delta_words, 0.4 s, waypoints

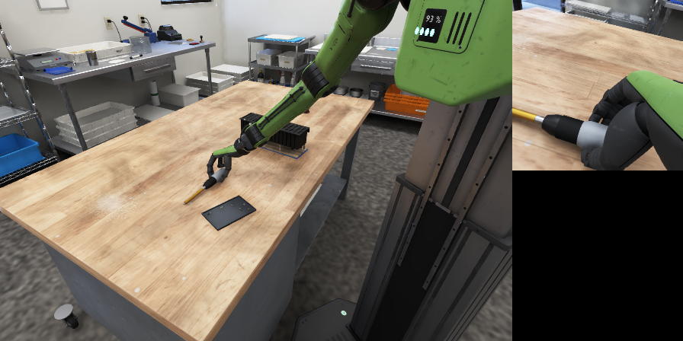R -148 586 875, -28 91 -30, -84 -9 54, 28, tips 15 24 124, 23 68 125, 6 67 125, -10 43 55. Base. Camera 606, 0 54 84, 100 0 0

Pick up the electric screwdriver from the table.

R left 4 up 38 away 3 ccw 1 tipright 1 close 15t503520495i499489497m500492497r500499501 B500500500
